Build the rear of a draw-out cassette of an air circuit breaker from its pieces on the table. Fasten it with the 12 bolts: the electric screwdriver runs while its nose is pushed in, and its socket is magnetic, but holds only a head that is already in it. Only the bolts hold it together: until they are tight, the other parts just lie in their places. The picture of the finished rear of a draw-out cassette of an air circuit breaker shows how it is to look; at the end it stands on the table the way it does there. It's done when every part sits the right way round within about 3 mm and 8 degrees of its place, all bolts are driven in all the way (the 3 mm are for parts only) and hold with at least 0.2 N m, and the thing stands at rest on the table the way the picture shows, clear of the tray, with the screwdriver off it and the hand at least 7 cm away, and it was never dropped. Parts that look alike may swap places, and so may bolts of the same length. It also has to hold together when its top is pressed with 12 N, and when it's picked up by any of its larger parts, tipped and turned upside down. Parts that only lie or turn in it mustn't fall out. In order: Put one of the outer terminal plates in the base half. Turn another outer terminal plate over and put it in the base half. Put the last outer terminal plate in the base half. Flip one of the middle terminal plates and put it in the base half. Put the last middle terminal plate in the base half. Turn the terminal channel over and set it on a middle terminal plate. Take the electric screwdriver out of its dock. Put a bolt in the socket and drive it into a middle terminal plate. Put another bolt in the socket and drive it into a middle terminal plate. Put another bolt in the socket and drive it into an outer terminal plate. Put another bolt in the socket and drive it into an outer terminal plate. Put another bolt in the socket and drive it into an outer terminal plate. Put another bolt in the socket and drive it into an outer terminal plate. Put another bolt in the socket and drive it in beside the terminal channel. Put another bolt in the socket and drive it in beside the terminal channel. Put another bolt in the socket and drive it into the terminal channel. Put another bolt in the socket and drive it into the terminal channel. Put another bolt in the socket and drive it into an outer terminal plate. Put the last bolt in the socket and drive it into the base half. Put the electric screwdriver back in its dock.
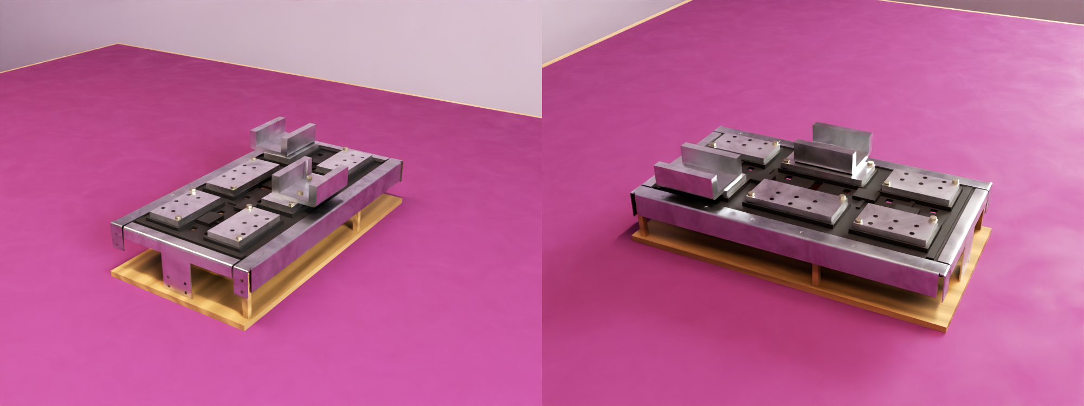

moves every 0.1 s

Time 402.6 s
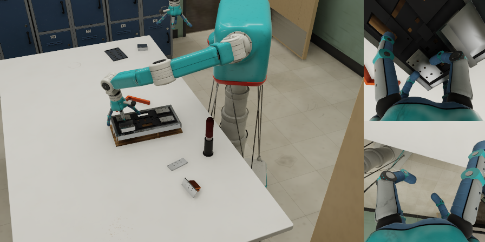C538 R490744788500600500514500599044t500471611i596500609m500529611r407500611e540683840 L432792635519598504532497405030t500522611i575500622m500478611r425500622e481709604

hold
hold
hold
hold
hold
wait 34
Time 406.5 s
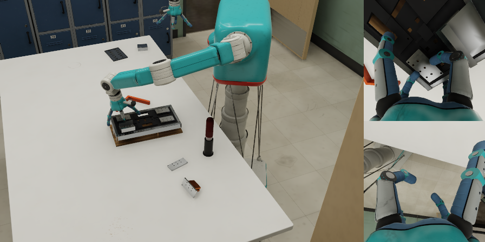C538 R490744788500600500514500599044t500471611i596500609m500529611r407500611e540683840 L432792635519598504532497405030t500522611i575500622m500478611r425500622e481709604

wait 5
L501498500
Lt500487492m500519488
Lt500494497m500509496
Lt500501500m500500501
L501498501t500502500m500498500
Lt500504500m500496500
L501498500t500505500m500495500
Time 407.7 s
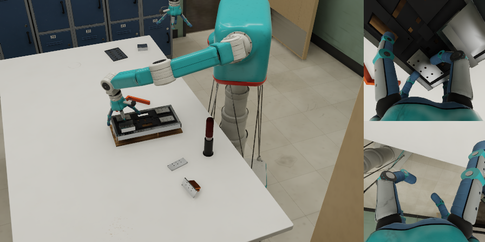C538 R490744788500600500514500599044t500471611i596500609m500529611r407500611e540683840 L432792635519598504532498405033t500524611i575500622m500477611r425500622e481709604

hold
Li508500496m500497500r492500496
Li512500494r487500493
Li512500493
hold
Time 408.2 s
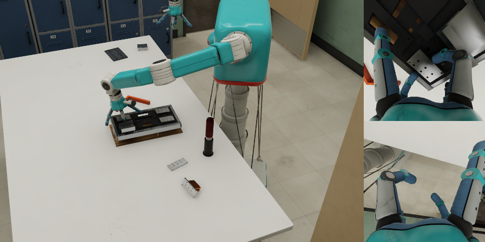C538 R490744788500600500514500599044t500471611i596500609m500529611r407500611e540683840 L432792635519598504532497405041t500528611i586500617m500473611r414500617e481709604

Li503500497
hold
Li503500498
L501498500500501500500
Li503500497
L500498500500500500500i503500498
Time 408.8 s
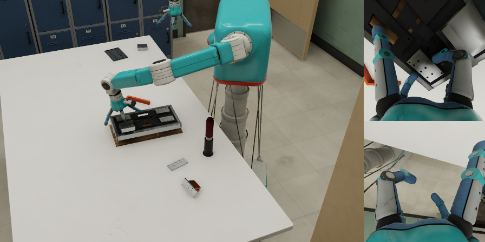C538 R490744788500600500514500599044t500471611i596500609m500529611r407500611e540683840 L432792635519598503532497405042t500528611i587500616m500473611r412500615e481709604

hold
Li502500498
Li506500495r496500497
Li504500497r494500496
Li506500495r494500495
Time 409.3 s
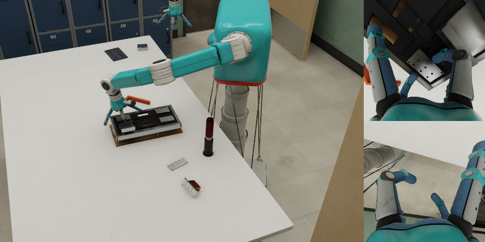C538 R490744788500600500514500599044t500471611i596500609m500529611r407500611e540683840 L432792635519598504532497405042t500528611i591500613m500473611r409500613e481709604

Li504500496r495500496
Lm500499500
Li503500497
hold
Li503500497
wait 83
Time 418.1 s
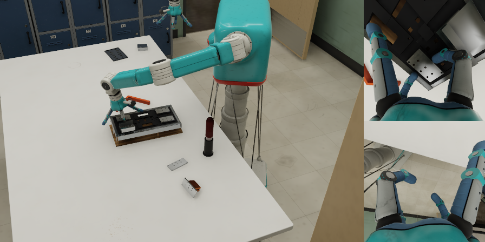C538 R490744788500600500514500599044t500471611i596500609m500529611r407500611e540683840 L432792635519598504532497405043t500528611i591500613m500472611r404500609e481709604

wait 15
L501497500
L501495499
L501490499
L500483499
L500477500
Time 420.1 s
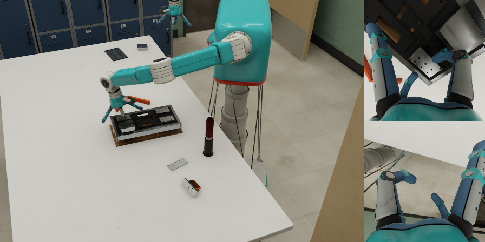C538 R490744788500600500514500599044t500471611i596500609m500529611r407500611e540683840 L432787635519598504532497405043t500528611i591500613m500472611r404500609e481707603

L501470500
L502465499500502500500t500501500m500499500
L506466496501506500500
L511472491502511501500t500503501m500497501
L516480486503518502500
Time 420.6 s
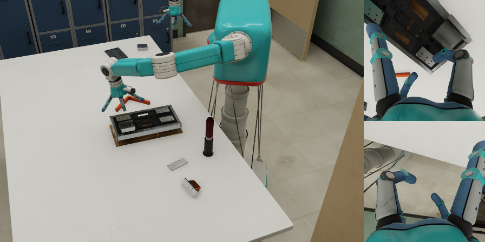C538 R490744788500600500514500599044t500471611i596500609m500529611r407500611e540683840 L435772632518598503520500402046t500530611i591500613m500470611r404500609e484697596

R501498499 L520487482504524502500t500503502m500495503
L523493479505527503500t500504503m500496503
L525498477505529503500t500504504m500494505
L526499476504530503500t500505505
L526499476504530503500m500495505
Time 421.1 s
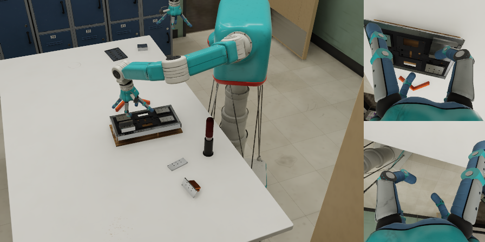C538 R490744787500600500514500599044t500471611i596500609m500529611r407500611e540683840 L447770620514599503467507406059t500536617i591500613m500463617r404500609e495693581

L527498475504530502500t500504504m500496504
L526498475504530502500t500505504m500497504
L525500476503531503500t500505505m500496504
L525500477503531503500t500504503
L525499477503530502500t500505502m500496502
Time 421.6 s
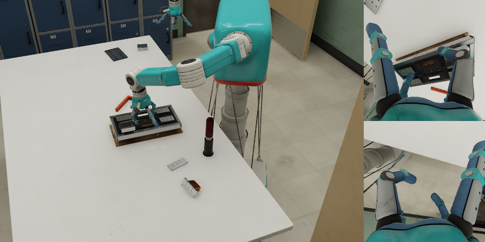C538 R490744787500600500514500599044t500471611i596500609m500529611r407500611e540683840 L461771607510599502420509440072t500542623i591500613m500457623r404500609e509689569

L525498477503530502500t500507500m500494500
L525498477502531503500m500495500
L525499477502531503500t500505500m500494500
L526500476502530502500t500504500
L525502475502530502500t500504500m500496500
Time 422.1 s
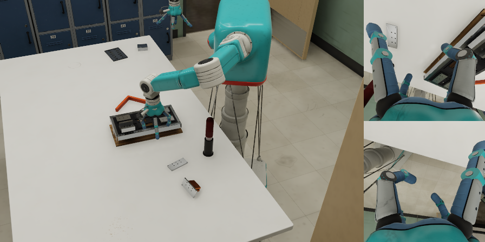C538 R490744787500600500514500599044t500471611i596500609m500529611r407500611e540683840 L474771594506600501400506494087t500551623i591500613m500450623r404500609e525684561

L526506476502531502500
L526511477501531502500
L524516477501531502500
L524520477501531502500
L524521476501531503500
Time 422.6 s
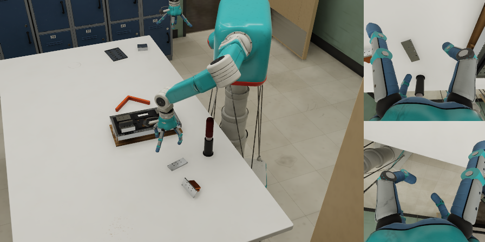C538 R490744787500600500514500599044t500471611i596500609m500529611r407500611e540683840 L487780581503600501413502550091t500553623i591500613m500448623r404500609e537681558

L524520477500529502500
L522517480500526502500
L518514484500521502500
L512509489500514501500
L506505494500508500500
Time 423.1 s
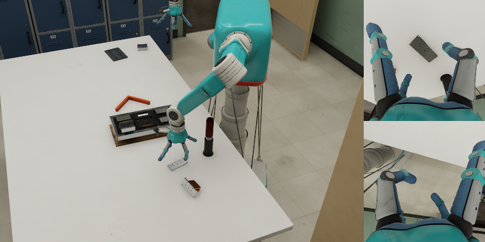C538 R490744787500600500514500599044t500471611i596500609m500529611r407500611e540683840 L496788572500600500439500579091t500553623i591500613m500448623r404500609e541680557

L503501497
L501499499500501500500
hold
hold
hold
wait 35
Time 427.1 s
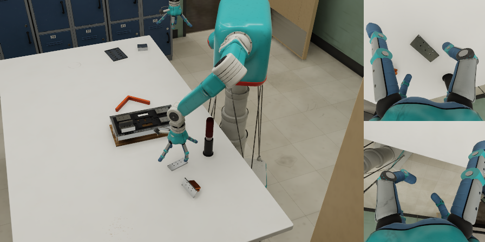C538 R490744787500600500514500599044t500471611i596500609m500529611r407500611e540683840 L497789572500600500440500580091t500553623i591500613m500448623r404500609e541680557

hold
hold
hold
hold
hold
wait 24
